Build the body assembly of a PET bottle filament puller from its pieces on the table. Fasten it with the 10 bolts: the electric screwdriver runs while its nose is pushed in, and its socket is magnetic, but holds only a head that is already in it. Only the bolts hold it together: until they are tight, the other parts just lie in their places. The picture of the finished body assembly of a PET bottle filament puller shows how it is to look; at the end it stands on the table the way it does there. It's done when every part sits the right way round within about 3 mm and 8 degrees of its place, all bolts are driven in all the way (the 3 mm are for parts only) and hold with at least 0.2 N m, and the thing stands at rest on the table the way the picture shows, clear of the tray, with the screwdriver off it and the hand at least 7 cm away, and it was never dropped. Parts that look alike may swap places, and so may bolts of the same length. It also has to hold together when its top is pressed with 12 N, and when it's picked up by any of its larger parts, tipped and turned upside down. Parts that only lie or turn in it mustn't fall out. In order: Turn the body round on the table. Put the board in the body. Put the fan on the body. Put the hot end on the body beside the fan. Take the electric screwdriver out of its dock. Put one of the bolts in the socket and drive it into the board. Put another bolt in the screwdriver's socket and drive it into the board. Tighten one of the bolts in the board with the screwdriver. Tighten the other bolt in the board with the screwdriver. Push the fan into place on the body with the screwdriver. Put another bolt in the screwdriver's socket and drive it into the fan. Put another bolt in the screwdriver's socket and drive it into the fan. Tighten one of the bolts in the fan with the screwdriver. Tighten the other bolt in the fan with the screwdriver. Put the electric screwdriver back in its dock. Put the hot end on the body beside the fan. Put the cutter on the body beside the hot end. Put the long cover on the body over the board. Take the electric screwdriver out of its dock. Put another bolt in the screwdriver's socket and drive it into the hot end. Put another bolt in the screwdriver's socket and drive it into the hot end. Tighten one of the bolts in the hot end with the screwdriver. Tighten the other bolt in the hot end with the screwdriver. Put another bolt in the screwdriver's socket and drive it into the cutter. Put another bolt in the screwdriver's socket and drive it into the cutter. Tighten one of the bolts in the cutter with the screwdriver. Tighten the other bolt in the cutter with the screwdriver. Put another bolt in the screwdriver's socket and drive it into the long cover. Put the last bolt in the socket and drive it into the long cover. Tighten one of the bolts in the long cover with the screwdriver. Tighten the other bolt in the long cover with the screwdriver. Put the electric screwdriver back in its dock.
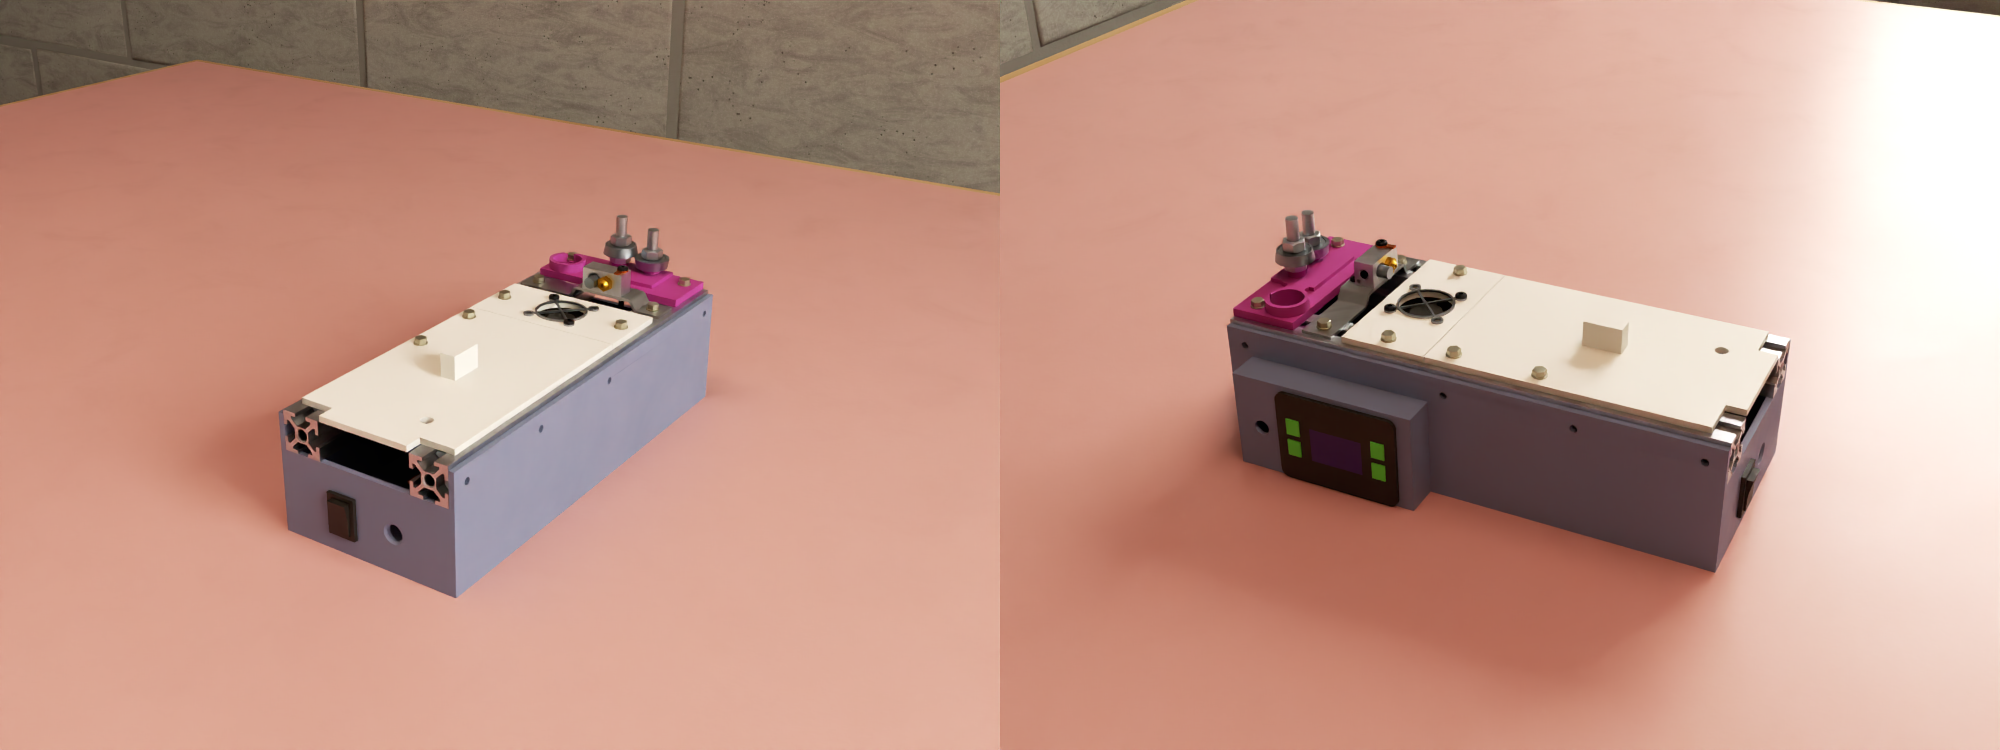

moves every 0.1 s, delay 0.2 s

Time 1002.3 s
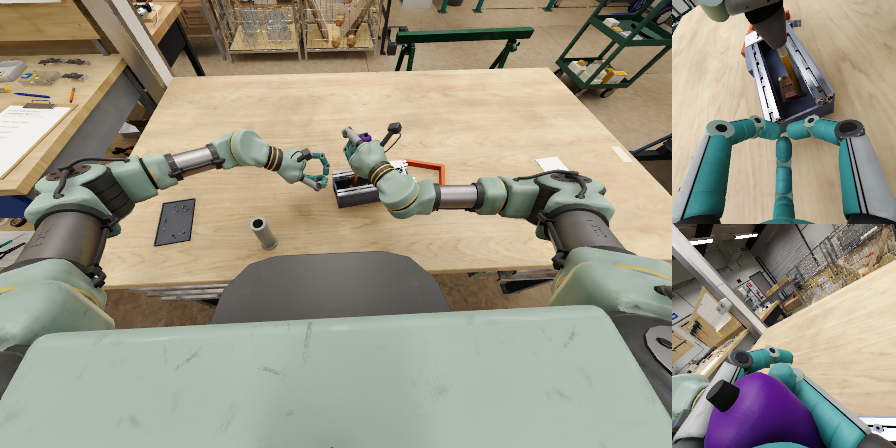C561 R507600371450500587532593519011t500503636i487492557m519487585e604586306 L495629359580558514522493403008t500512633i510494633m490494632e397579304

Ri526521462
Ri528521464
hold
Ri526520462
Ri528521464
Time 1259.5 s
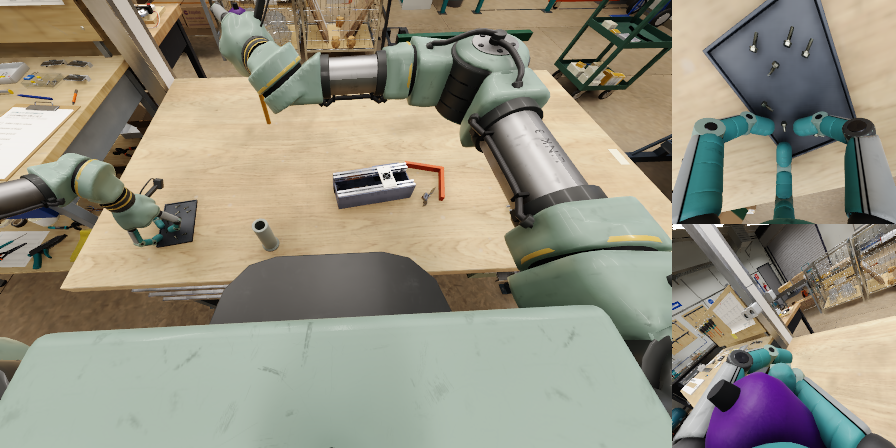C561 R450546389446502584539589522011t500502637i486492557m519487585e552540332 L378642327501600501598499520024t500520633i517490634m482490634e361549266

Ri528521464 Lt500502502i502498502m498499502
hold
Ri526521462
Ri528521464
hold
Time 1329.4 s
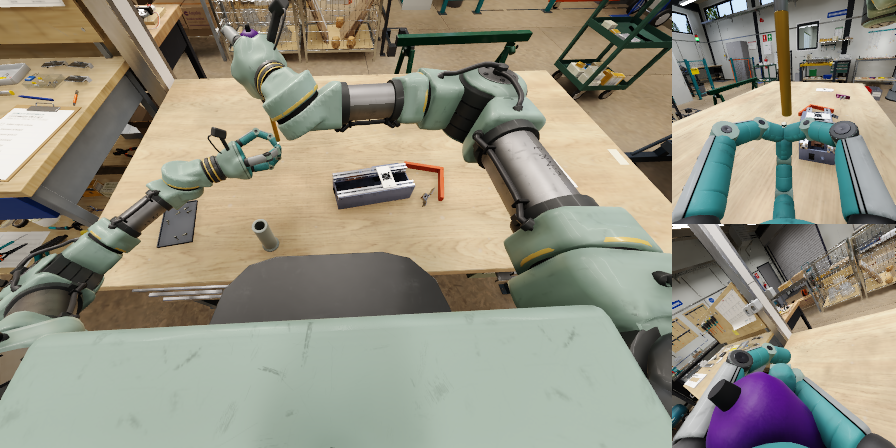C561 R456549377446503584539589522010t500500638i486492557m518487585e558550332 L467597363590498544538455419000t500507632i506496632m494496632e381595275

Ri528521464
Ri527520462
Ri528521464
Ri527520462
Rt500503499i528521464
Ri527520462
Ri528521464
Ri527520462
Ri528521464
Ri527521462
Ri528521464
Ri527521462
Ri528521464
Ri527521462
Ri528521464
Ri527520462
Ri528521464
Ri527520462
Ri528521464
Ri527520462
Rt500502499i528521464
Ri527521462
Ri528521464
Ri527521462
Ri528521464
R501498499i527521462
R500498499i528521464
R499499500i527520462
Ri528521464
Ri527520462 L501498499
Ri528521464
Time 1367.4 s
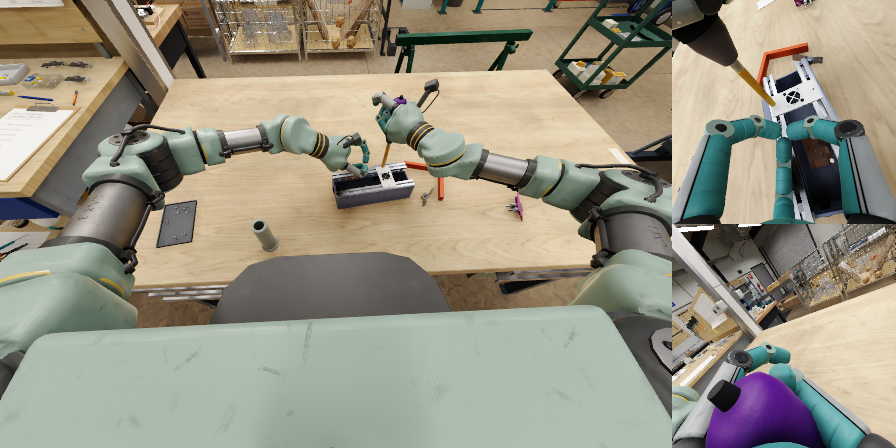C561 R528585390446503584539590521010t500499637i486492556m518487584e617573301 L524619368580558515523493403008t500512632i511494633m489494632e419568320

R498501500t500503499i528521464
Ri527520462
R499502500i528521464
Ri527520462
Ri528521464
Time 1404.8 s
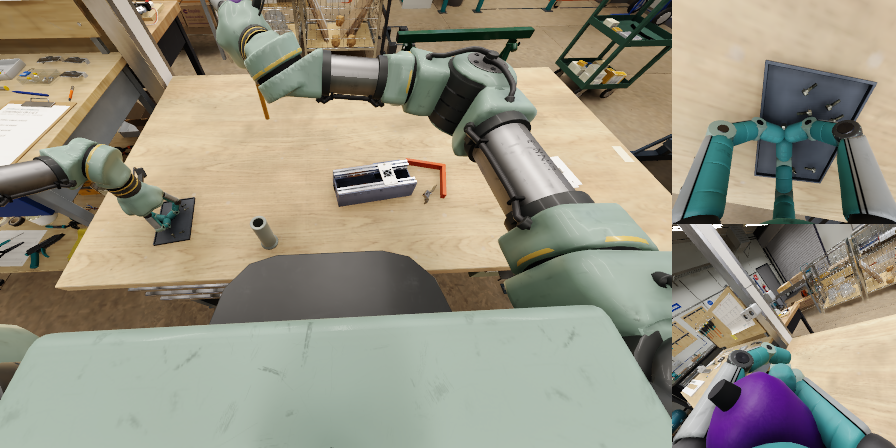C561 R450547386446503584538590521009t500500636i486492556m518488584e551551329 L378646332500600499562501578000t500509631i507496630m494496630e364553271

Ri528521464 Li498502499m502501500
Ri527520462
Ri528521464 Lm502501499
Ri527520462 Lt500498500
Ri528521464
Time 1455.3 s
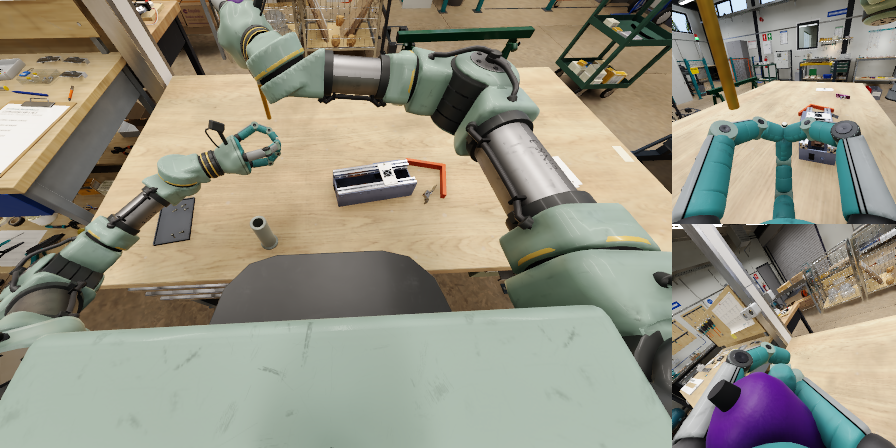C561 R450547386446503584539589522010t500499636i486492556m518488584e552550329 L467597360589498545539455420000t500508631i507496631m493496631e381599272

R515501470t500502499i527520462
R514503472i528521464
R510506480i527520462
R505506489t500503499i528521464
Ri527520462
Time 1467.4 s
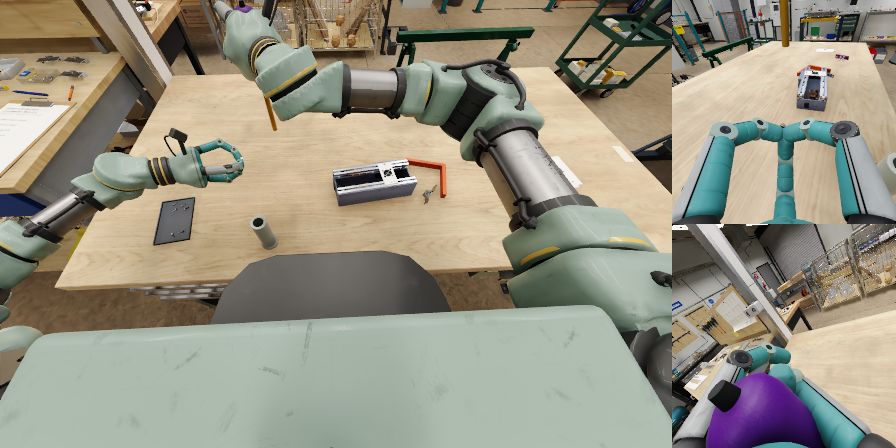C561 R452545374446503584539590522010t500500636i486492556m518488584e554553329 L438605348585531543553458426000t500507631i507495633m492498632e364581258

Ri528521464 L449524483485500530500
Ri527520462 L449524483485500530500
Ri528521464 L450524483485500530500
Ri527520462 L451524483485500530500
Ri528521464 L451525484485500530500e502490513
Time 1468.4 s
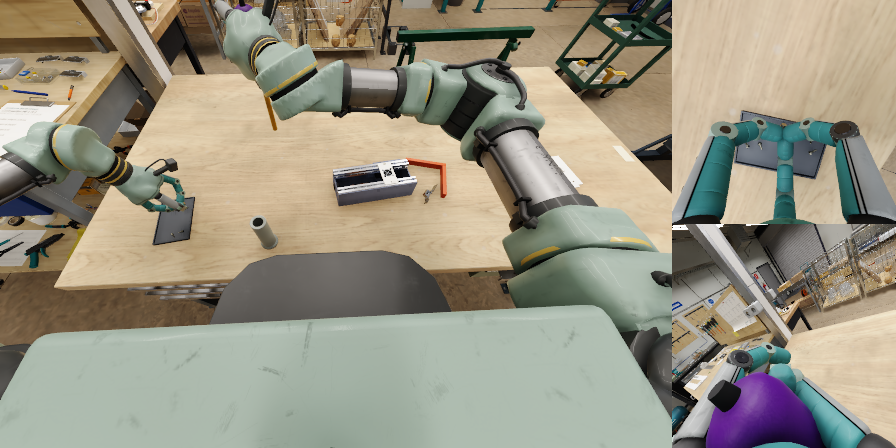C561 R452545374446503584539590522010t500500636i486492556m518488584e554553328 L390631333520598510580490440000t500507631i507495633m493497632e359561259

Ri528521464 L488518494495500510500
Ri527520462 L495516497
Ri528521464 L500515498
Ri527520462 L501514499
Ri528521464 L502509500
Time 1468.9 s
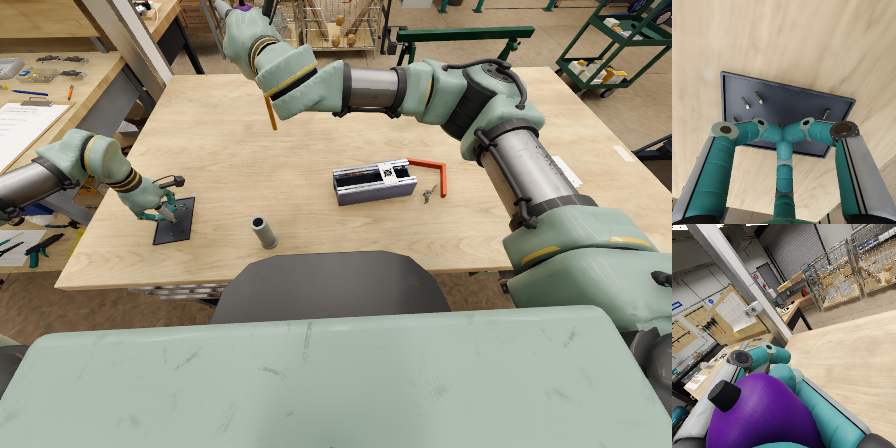C561 R452545374446503584539590522010t500500636i486492556m518488584e554553328 L380640330500600500580500441000t500507631i506495632m493497632e361562264

Ri527520462
Ri528521464
Ri527520462 L501499499m505502497
Ri528521464 Li496504496
Ri527520462 Lt500497498i495504496m506502496
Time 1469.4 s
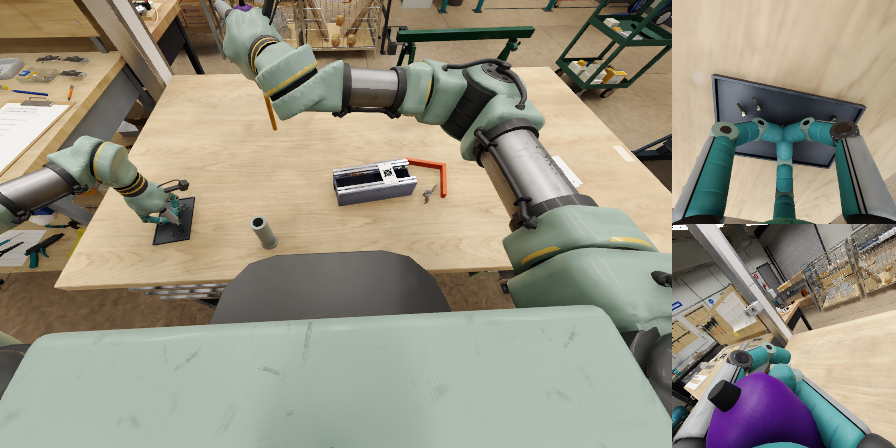C561 R452545374446503584539590522010t500500636i486492556m518488584e554553328 L380643330500600500580500441000t500507631i506495632m493497632e361564264

Ri528521464 Lt500496498m506503496
Ri527520462 Li494504495m507503495
Ri528521464 Li494505495
Ri527520462
Ri528521464
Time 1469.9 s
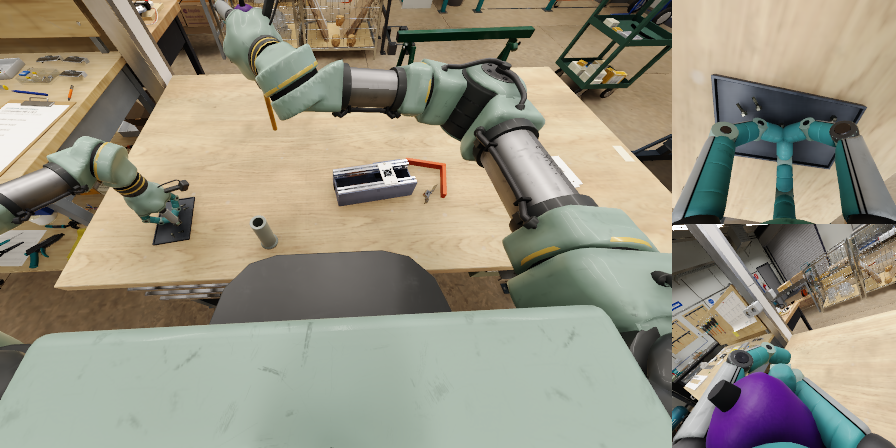C561 R452545374446503584539590522010t500500636i486492556m518488584e554553328 L380643330500600500580500440000t500507631i506495632m493497632e361564264

Ri527520462 Li495504496m507503496
Ri528521464 L501498499t500498499i497502498m503501498
Ri527520462 L501498498t500501500i501500500m499500500
Ri528521464 Lt500502500i502499500m498499500
Ri527520462 Lt500504500i503498500m497498500
Ri528521464 Lt500504501i504498500m497498500
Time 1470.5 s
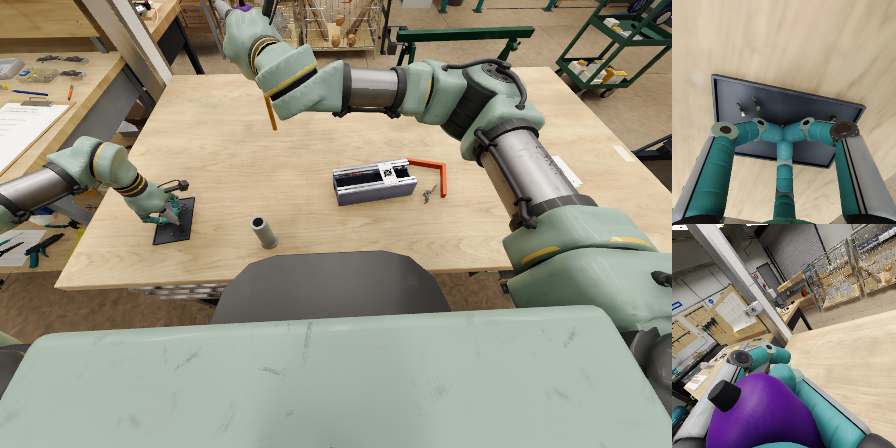C561 R452545374446503584539590522010t500500636i486492556m518488584e554553328 L380643330500600500580500440001t500508632i507495632m492497633e361564264

Ri527520462 Li503499500m498498500
Ri528521464
Ri527520462 Lt500502500i502500500m499498500
Ri528521464 Lt500507500i506497500m494496500
Ri527520462
Ri528521464
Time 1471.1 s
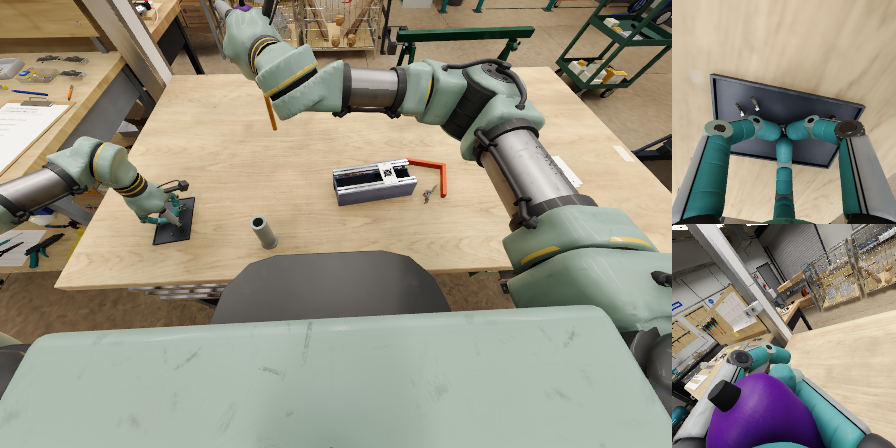C561 R452545374446503584539590522010t500500636i486492556m518488584e554553328 L380643330500600500580500440009t500512632i511493632m489494632e361564264

Ri527520462
Ri528521464
Ri527520462
Ri528521464 L501493499
Ri527520462 L502486499
Ri528521464 L502481499
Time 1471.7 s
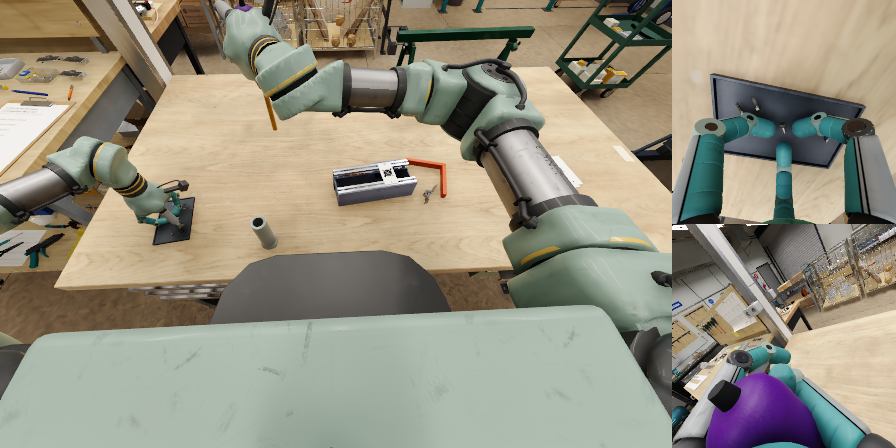C561 R452545374446503584539590522010t500500636i486492556m518488584e554553328 L380643330500600500580500440022t500519632i516490632m483490632e361564264

Ri527520462 L501481498
Ri528521464 L500487498
Ri527520462 L500493498
Ri528521464
Ri527520462
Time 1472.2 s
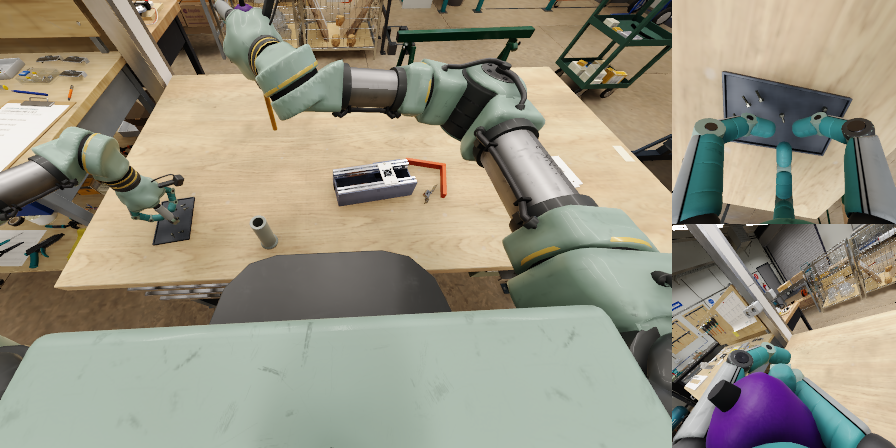C561 R452545374446503584539590522010t500500636i486492556m518488584e554553328 L380637329500600500580500440022t500519632i516490632m483490632e360561263

Ri528521464
Ri526520462
Ri528521464
Ri527520462
Ri528521464
Ri526520462
Ri528521464
Ri527520462
Ri528521464
Ri526520462
Ri528521464
Ri527520462
Ri528521464
Ri526520462
Ri528521464
Ri527520462
Ri528521464
Ri527520462
Ri528521464
Ri526520462
Ri528521464
R501498500i527520462 L501496499t500505500i505498500m496498500
R498498506i528521464 L500488499502499498500t500514502i512494501m489493501
R494499513i526520462 L499478499505496494500t500504500i504498500m497498500
R490498519i528521464 L498467498508492488500t500508500i508495500m492495500
R488498521i527520462 L497463497511488483500t500507505i512493510m488493510
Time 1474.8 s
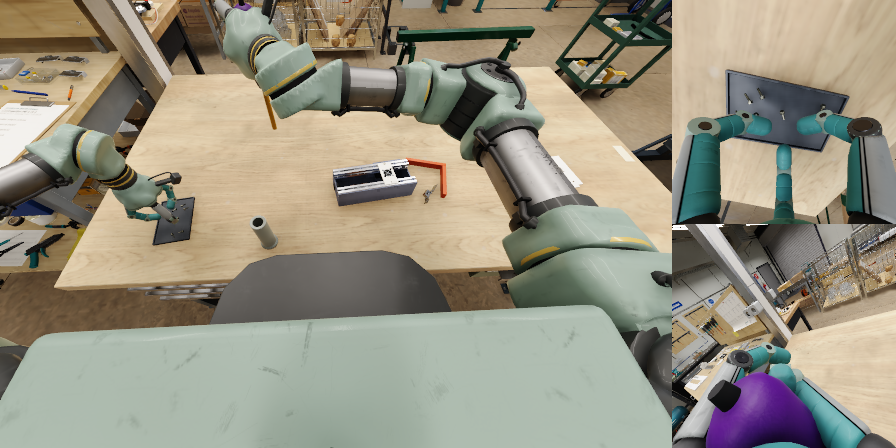C561 R452545375446503584539590522010t500500636i486492556m518488584e554553328 L380635329501600501581500441037t500527634i523487633m478487633e360561263

R490497519i528521464 L497469497512486479500t500520513i518489513m482490513
R494498514i526520462 L498481497512487479500t500525512i523487511m477487511
R497498507i528521464 L499493499509489483500t500525507i523487505m477487505
R500498502i527520462 L500500499507493488500t500527502i522487502m477487502
Ri528521464 L500502500504496493500
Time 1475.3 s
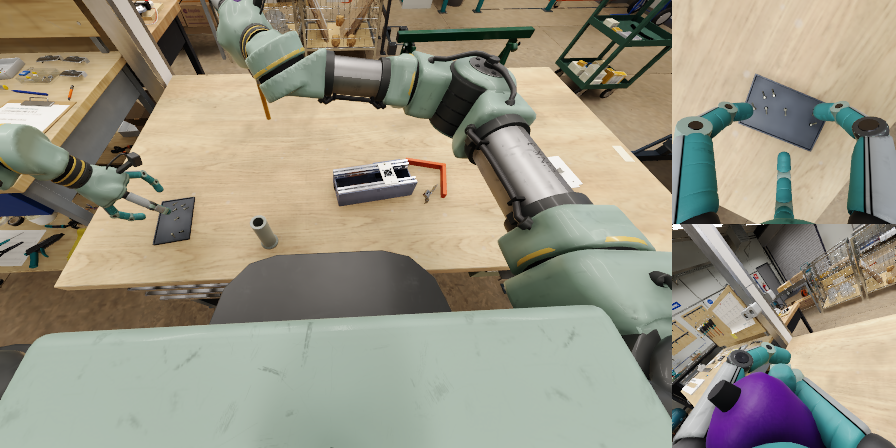C561 R447545384446503584539590522010t500500636i486492556m518488584e549551329 L380623329527594520588485456085t500550646i544474646m456475646e356556249

R502498499i526520462 L500501499i508495500
Ri528521464
Ri527520462
Ri528521464 Lt500501500
Ri526520462
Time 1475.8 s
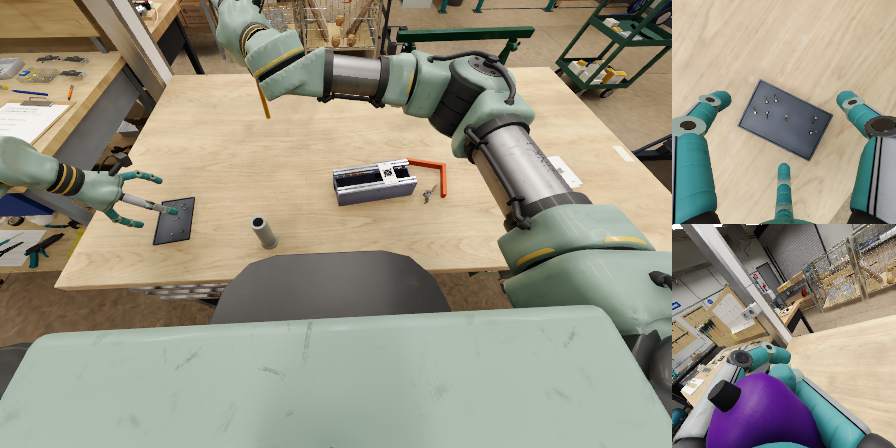C561 R447545384446503584539590522010t500500636i486492556m518488584e549551328 L380624330533591526589479459129t500572647i563464647m437464647e355556245

Ri528521464
Ri527520462
Ri528521464
Ri527520462
Ri528521464
Ri526520462
Ri528521464
Ri527520462
Ri528521464
Ri526520462
Ri528521464
Ri527520462
Ri528521464
Ri526520462
Ri528521464
Ri527520462
Ri528521464
Ri526520462
Ri528521464
Ri527520462
Ri528521464
Ri526520462
Ri528521464
Ri527520462
Ri528521464
Ri526520462
Ri528521464
Ri527520462
Ri528521464
Ri527520462
Ri528521464
Ri526520462
Ri528521464
Ri527520462
Ri528521464
Ri526520462
Ri528521464
Ri527520462
Ri528521464
Ri526520462
Ri528521464
Ri527520462
Ri528521464
Ri526520462
Ri528521464
Ri527520462
Ri528521464
Ri526520462
Ri528521464
Ri527520462
Ri528521464
Ri527520462 L501498499500500501500t500495500i497502500m502501500
Ri528521464 L502494499497502505500t500487500i491506500m509505500
Ri526520462 L503492499494504510500i491506500
Ri528521464 L504499500490507517500t500492500i491505500m509505500
Ri527520462 L504510500487509521500t500496500i490505500m509505500
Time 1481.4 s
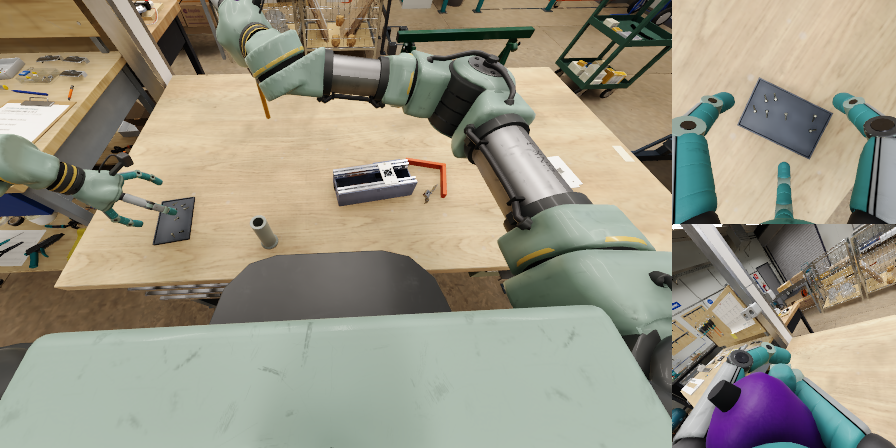C561 R447545384446503584539590522010t500500636i486492556m518488584e549551328 L380623330531592524589481458116t500565647i557467647m442466647e355556245

Ri528521464 L504522500487509521500t500497500i490505500m509505500
Ri526520462 L503528500488507517500t500495500i490506500m509505500
Ri528521464 L502526499491505512500t500493500i490506500m509505500
Ri527520462 L502519499495503508500t500492500i490506496m510506498
Ri528521464 L502510498t500492500i490506491m510506494
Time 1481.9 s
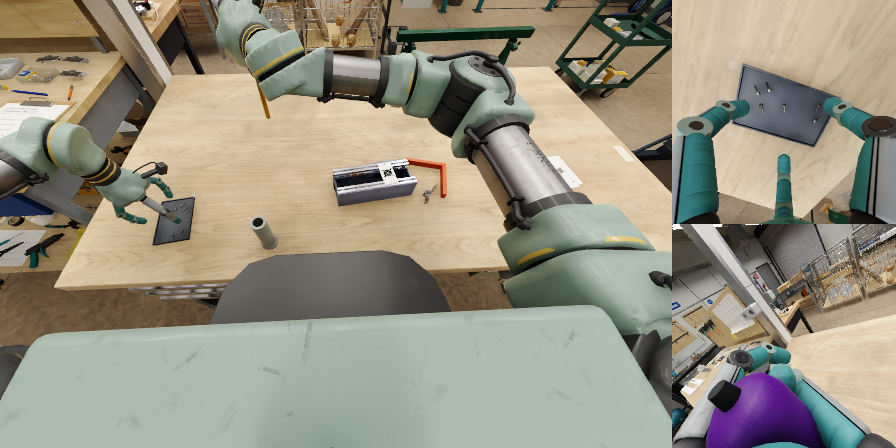C561 R447545384446503584539590522010t500500636i486492556m518488584e549551328 L380631329505600503586497450090t500557647i543475647m455474647e358559258

Ri526520462 L502504498499501502500t500492500i489506487m510506490
Ri528521464 Lt500489494i490506489m511506487
Ri527520462 Lt500488491i491505494m510506491
Ri528521464 Lt500489488i491505498m509505495
Ri527520462 Lt500488491i489506500m509505499
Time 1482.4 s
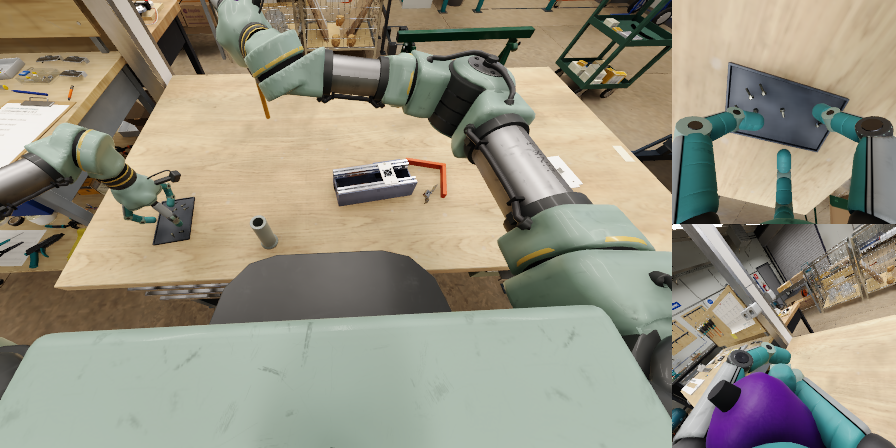C561 R447545384446503584539590522010t500500636i486492556m518488584e549551328 L380635329500600500585500447055t500542644i527484634m472484635e360561263

Ri528521464 Li491505500m510506500
Ri526520462 Lt500493498i495503500m504503500
Ri528521464 Lt500495499i497502499m505503499
Ri527520462 Lt500495500m503502500
Ri528521464 Lt500496500
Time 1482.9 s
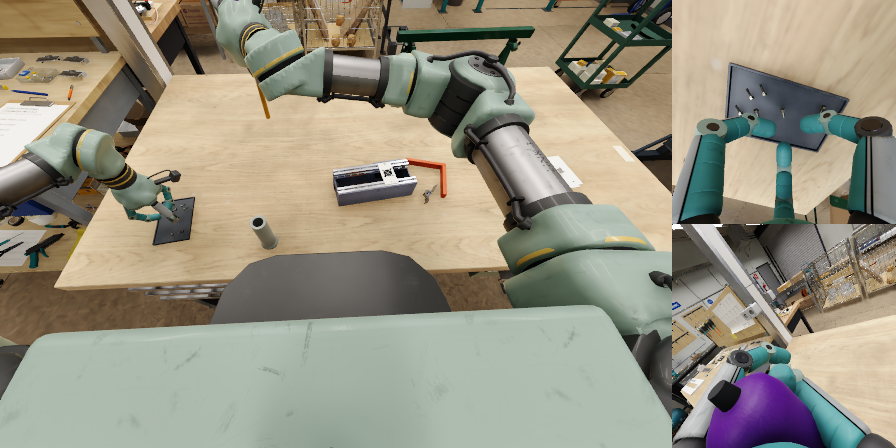C561 R447545384446503584539590522010t500500636i486492556m518488584e549551328 L380635329500600500585500447027t500527633i515491633m483490633e360561263

Ri526520462 Lt500493500
Ri528521464
Ri527520462 Lt500495500
Ri528521464 Lt500499499i497502499m503501498
Ri526520462 Lt500498498i494503497m506503496
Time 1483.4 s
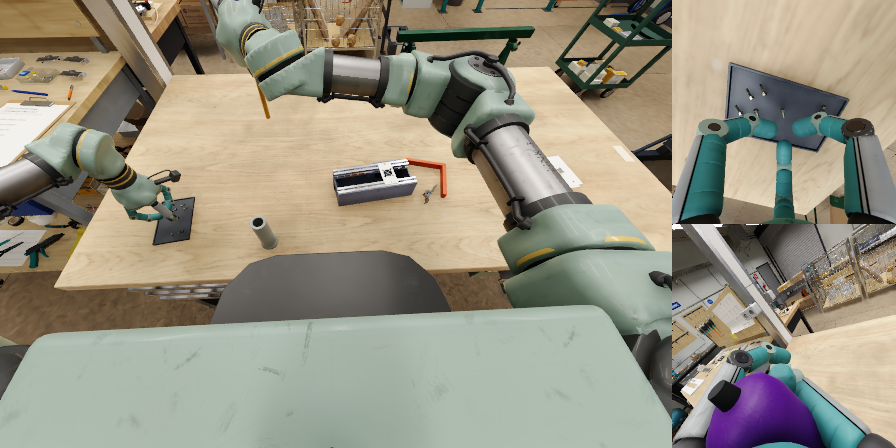C561 R447545384446503584539590522010t500500636i486492556m518488584e549551328 L380635329500600500585500447018t500518633i514492632m486492633e360561263

Ri528521464 Lt500499500i501500500m500499500
Ri527520462 Li502499501m498499501
Ri528521464
Ri527520462
Ri528521464
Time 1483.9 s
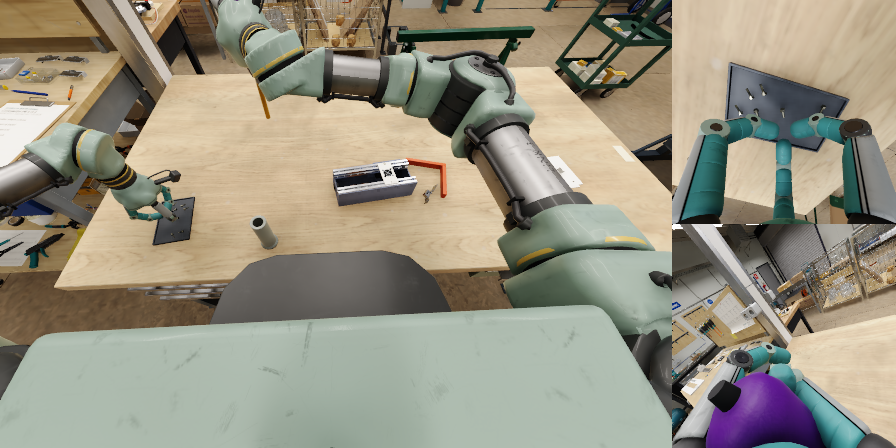C561 R447545384446503584539590522010t500500636i486492556m518488584e549551328 L380635329500600500585500447015t500516632i513492632m487492632e360561263

Rt500502498i526520462
Ri528521464
Ri527520462
Ri528521464
Ri527520462
Rt500501500i528521464
Ri527520462
Ri528521464
Ri527520462
Ri528521464
Ri527520462
Ri528521464
Ri526520462
Rt500502500i528521464 L501500499
Ri527520462 L501507500500501500500
Ri528521464 L501514500500502500500
Ri527520462 L502517500
Rt500503499i528521464 L501515499
Ri527520462 L501512499501501500500
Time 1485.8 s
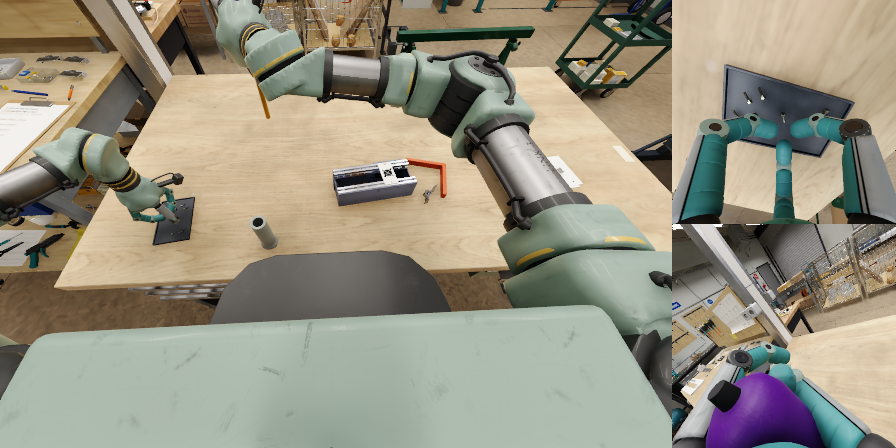C561 R447545384446503584539590522010t500499637i486492556m518488584e549551328 L380639329500600500584500446016t500516632i514492632m486492632e360563263

Rt500503498i528521464 L501509499
Ri526520462 L502505500
Ri528521464
Ri527520462 L501501499
Ri528521464 L501501499i501500501
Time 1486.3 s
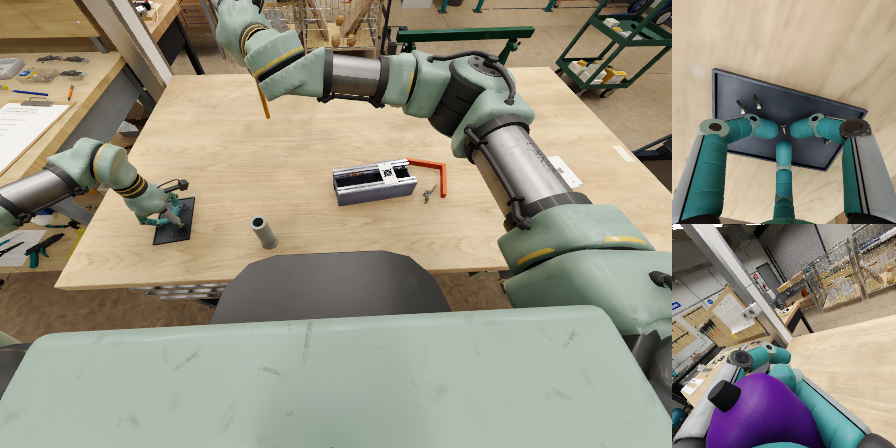C561 R447545384446503584539590522009t500500636i486492556m518488584e549551328 L380644330500600500584500445016t500516632i513492632m486492632e361565264

Ri527520462
Ri528521464 Lt500501501i502499501m499499501
Ri526520462
Ri528521464
Ri527520462 Lm499499502
Ri528521464 Lt500501502
Ri526520462
Ri528521464 Lt500499500i499501500m501500500
Ri527520462 Lt500497499i496503498m504502498
Ri528521464 Lt500495497i493504496m507504496
Ri526520462 Li493504496
Ri528521464 Lt500497499m505503498
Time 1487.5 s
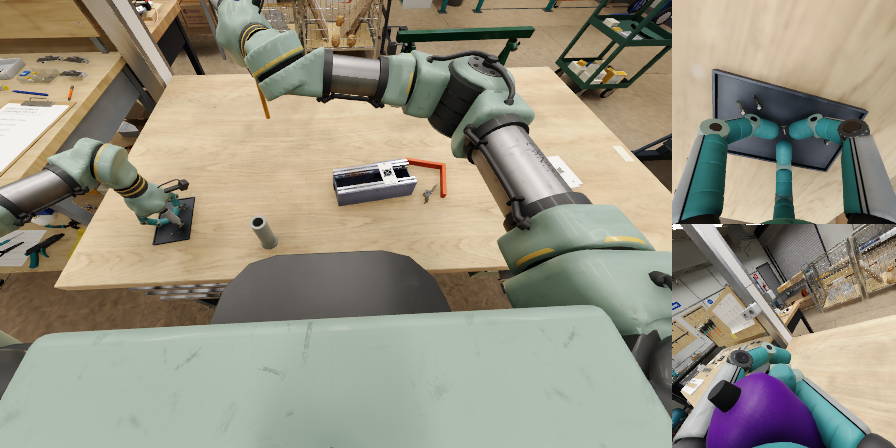C561 R446545384446503584539590522009t500500636i486492556m518488584e548551329 L380644330500600500584500445012t500514631i512493631m488493631e361565264

Rt500502500i527520462 Lt500498500i497502499
Ri528521464 Lt500498500
Ri526520462 Lt500498500i497501499m503501499
Ri528521464 Lt500498500m503502499
Ri527520462 Lt500500501i499500500m501500500
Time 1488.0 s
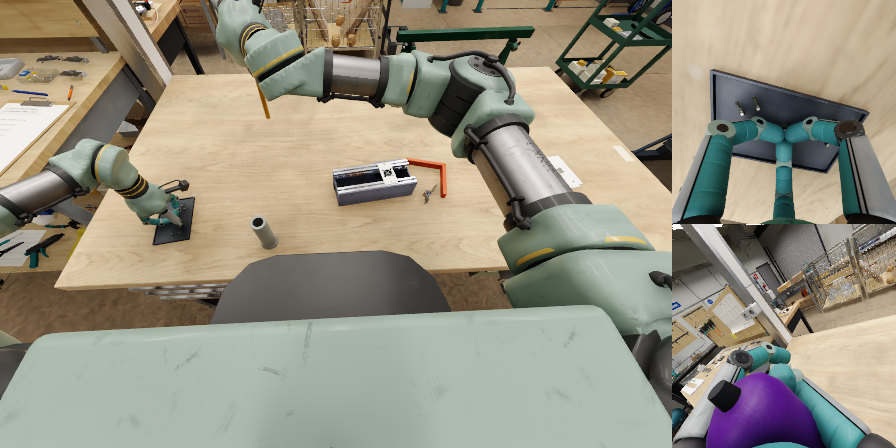C561 R447545384446503584539590522010t500499637i486492556m518488584e548551328 L380644330500600500584500445002t500510629i508496629m493496629e361565264

Ri528521464 Lt500500501
Ri526520462 Li498500500
Ri528521464 Lt500499501m501501500
Ri527520462
Rt500502498i528521464
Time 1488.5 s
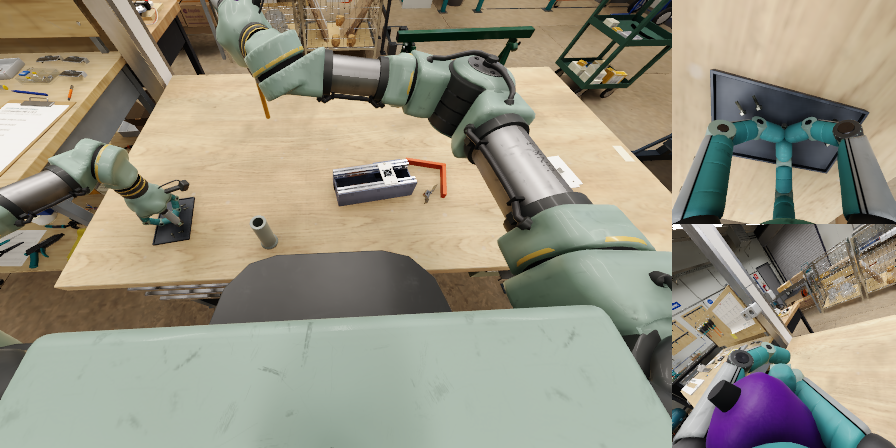C561 R447545384446503584539590522010t500499637i486492556m518488584e548551328 L380644330500600500584500445001t500509630i508496630m493496630e361565264

Ri526520462 Lt500499500i498501499m502501499
Ri528521464
Ri527520462
Ri528521464
Ri527520462
Ri528521464
Ri526520462
Ri528521464
Ri527520462
Ri528521464
Ri527520462
Ri528521464
Ri527520462
Ri528521464 Lt500498499
Ri526520462
Rt500503499i528521464
Ri527520462
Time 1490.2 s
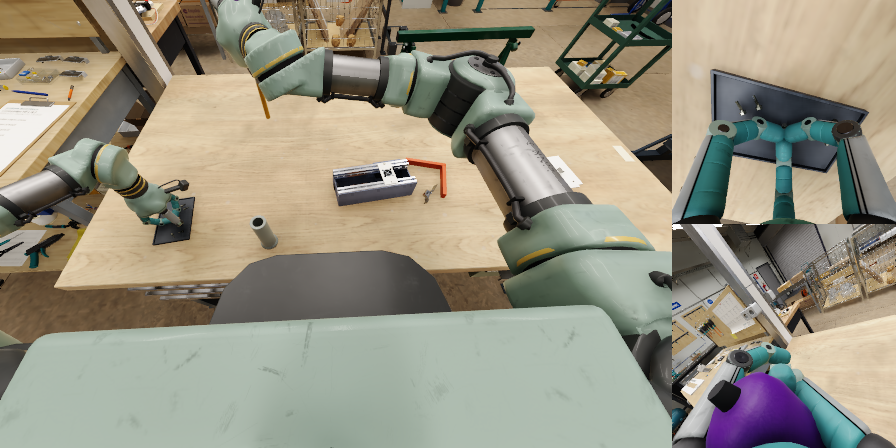C561 R447545384446503584539590522010t500499636i486492556m518488584e548551328 L380644330500600500584500445001t500508630i508496630m493496630e361565264

Ri528521464
Ri527520462
Ri528521464
Ri526520462
Ri528521464
Ri527520462
Rt500502500i528521464 L501498499
Ri526520462 L500492499
Ri528521464 L501484500
Ri526520462 L504473501501500499500i497501499
Ri528521464 L509466502502500496500
Ri527520462 L522465506506500488500
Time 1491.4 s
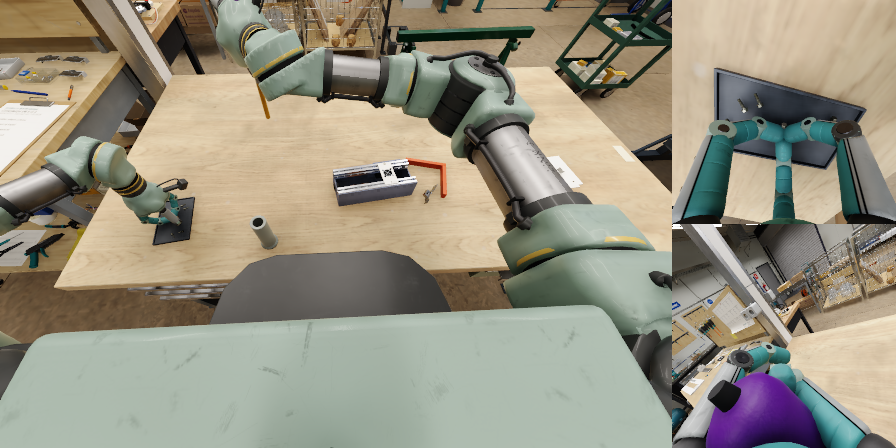C561 R447545384446503584539590522010t500499637i486492556m518488584e549551328 L380642330500600500584500445001t500508630i508496631m493496630e361564264

Rt500502498i528521464 L536468510510501479500
Ri526520462 L545473513513501474500
Ri528521464 L548474514514501472500
Ri527520462 L550474514515501472500
Ri528521464 L551473514515501472500t500498499
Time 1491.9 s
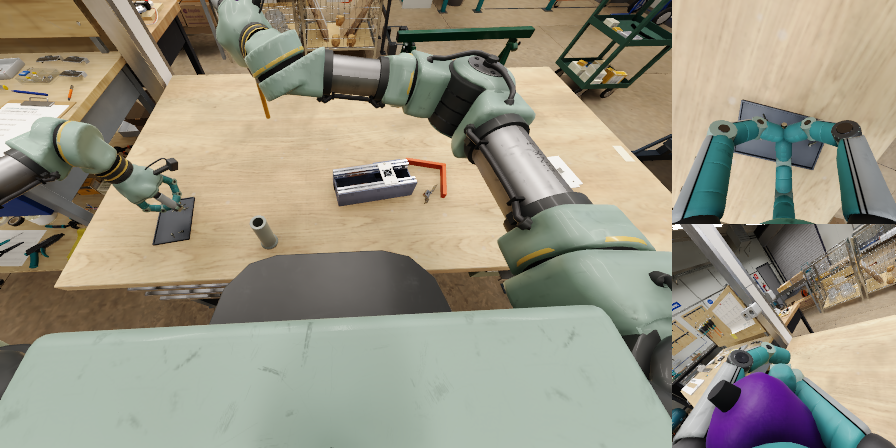C561 R447545384446503584539590522010t500499636i486492556m518488584e549551328 L392628334522597511582488444001t500508631i507496631m493496631e359561260

Rt500503499i527520462 L551473513515501472500
Ri528521464 L551474513515501471500e501511497
Ri526520462 L550475514516501471500m502502499
Ri528521464 L550475515516500471500
Ri526520462 L550475515516500472500t500499500
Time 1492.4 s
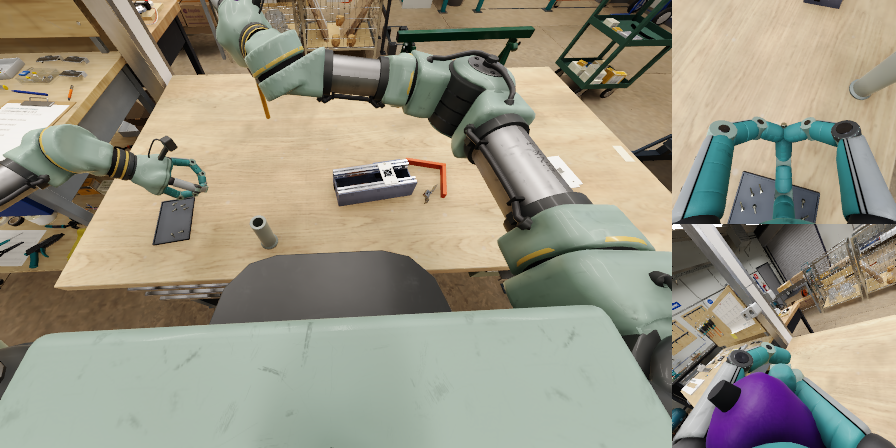C561 R447545384446503584539590522010t500500636i486492556m518488584e549551328 L418615342563571532569466437000t500508631i507496631m493496630e359566256

Ri528521464 L550475515515500472500
Ri527520462 L550475515515500472500
Ri528521464 L550476515515500472500t500498499i497502498
Ri526520462 L548479515514500474500
Ri528521464 L546482516512500478500
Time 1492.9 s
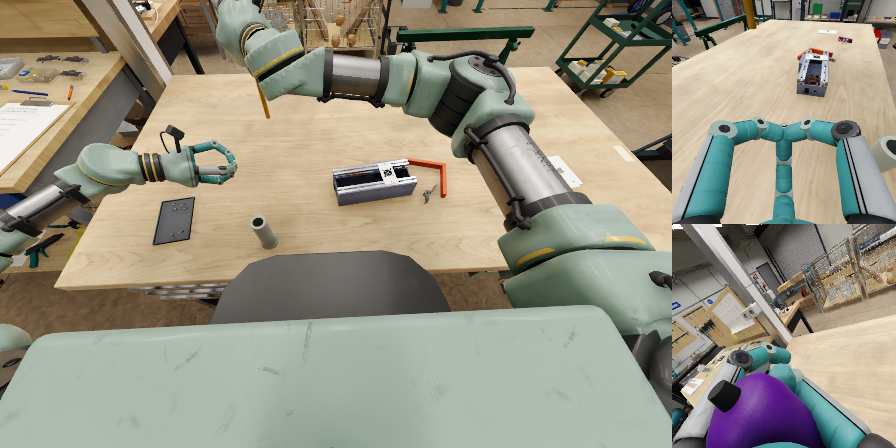C561 R447545384446503584539590522010t500500636i486492556m518488584e549551328 L439604349584533543554456428000t500508631i507496631m493496631e362577258

Rt500502499i527520462 L542487516509500485500
Ri528521464 L538492516505499492500
Ri526520462 L531496512
Ri528521464 L523497508
Ri526520462 L513498504500500500500
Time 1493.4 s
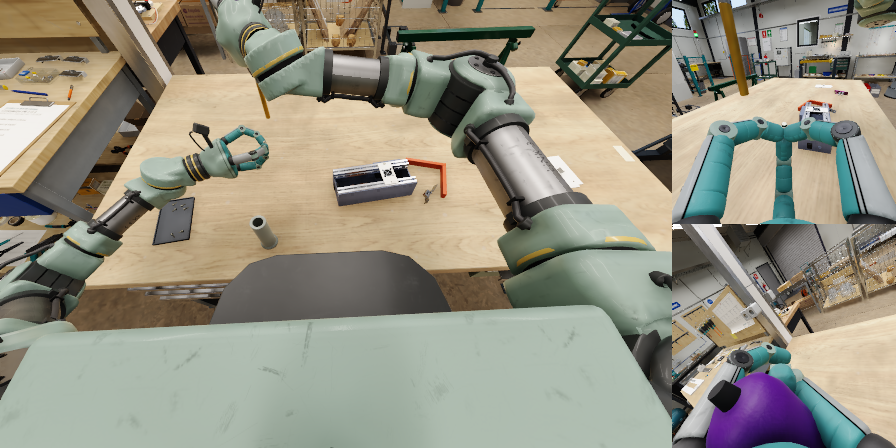C561 R447545384446503584539590522010t500500636i486492556m518488584e548551328 L458596357589499545540455420000t500508631i507496631m493496631e375597266

Ri528521464
Ri527520462
Ri528521464
Ri526520462
Ri528521464
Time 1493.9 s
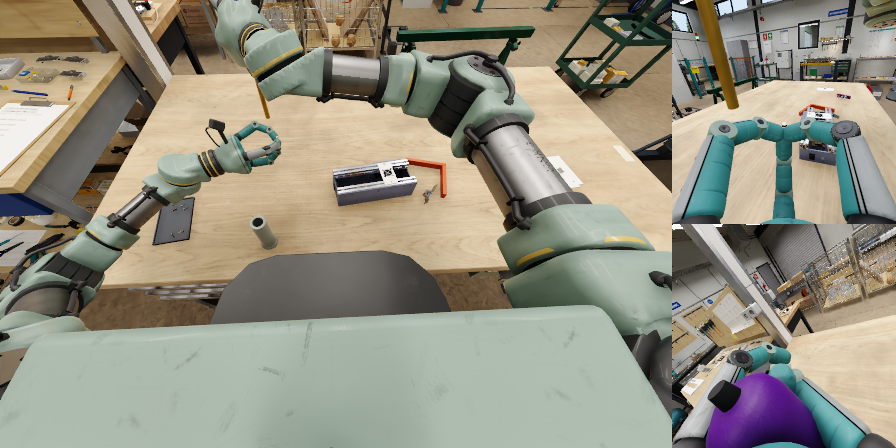C561 R446545384446503584539590522010t500500636i486492556m518488584e548551328 L464596359589498545540455420000t500508631i507496631m493496631e378598270

Ri527520462
Ri528521464
Ri526520462
Ri528521464
Ri527520462
Rt500501499i528521464
Ri526520462
Ri528521464
Ri527520462
Ri528521464
Ri527520462
Rt500502499i528521464
Ri527520462
Ri528521464
Rt500503499i527520462
Ri528521464
Ri527520462
Ri528521464
Ri526520462
Ri528521464
Ri527520462
Ri528521464
Ri526520462
Ri528521464
Ri527520462
R504498495i528521464
R508500488i526520462
R512502480i528521464
R515503473i527520462
R514504473i528521464
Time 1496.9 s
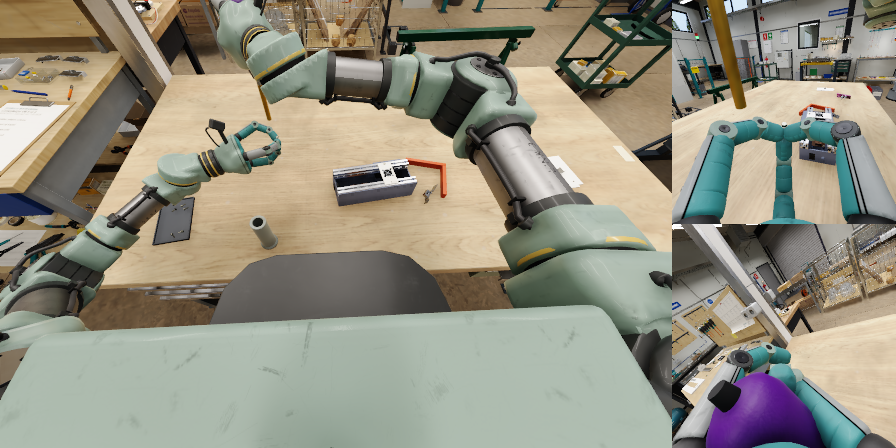C561 R448546382446503584539590522010t500500636i486492556m518488584e549551328 L464596359589498545540455420000t500508631i507496631m493496631e378598270

R510506481i527520462
R505506489i528521464
R503503496i526520462
Ri528521464
Ri527520462
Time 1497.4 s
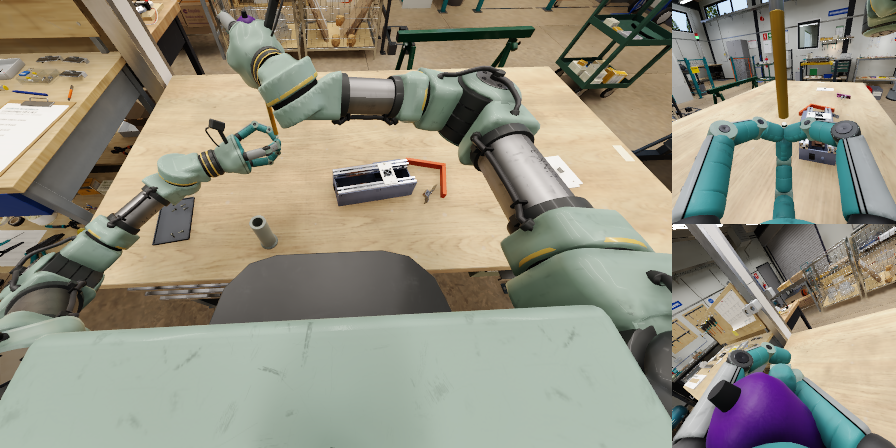C561 R452549374445503584539590522010t500500636i486492556m518488584e553555328 L464596359589498545540455420000t500508631i507496631m493496631e378598270

R501498498i528521464
Ri526520462
Ri528521464
Ri527520462
Ri528521464
Ri526520462
Ri528521464
Ri527520462
Ri528521464
Ri526520462
Ri528521464
Ri527520462
Ri528521464
Ri526520462
Ri528521464
Ri527520462
Ri528521464
Rt500502500i526520462
Ri528521464
Ri527520462
Ri528521464
Ri526520462
Ri528521464
Rt500503498i527520462
Ri528521464
Ri526520462
Ri528521464
Ri527520462
Ri528521464
R501500499i526520462
R501502499i528521464
R501504500i527520462
R502504501i528521464
